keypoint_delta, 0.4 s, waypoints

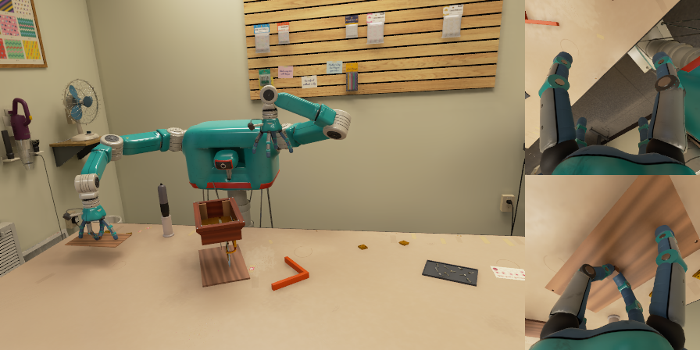R -669 564 1305, 0 100 0, 21 0 98, 1, tips 0 -6 122, 75 0 122, 0 9 122, -75 0 122. L 18 296 1413, 0 100 0, -97 0 22, 126, tips 0 73 123, 73 0 123, 0 -73 123, -73 0 123. Base. Camera 643, -2 27 96, 100 7 0

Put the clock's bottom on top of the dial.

R514436521495500507505500493t500522483i500500500m500468472r500500500 L500501501
